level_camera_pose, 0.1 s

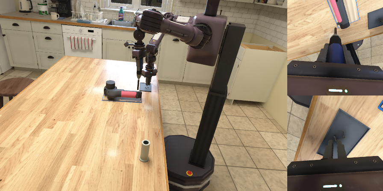R 98 691 1454, 0 100 0, -84 0 -54, 10. L 18 462 1198, 11 99 -5, 44 0 90, 32. Base. Camera 725, 4 48 87, 100 -9 0
R525673613500600500416500446010 L505615549511599495544500590032 B500500500

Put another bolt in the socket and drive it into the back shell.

R524676613500600500423500437010 L505615549511599495544500590000
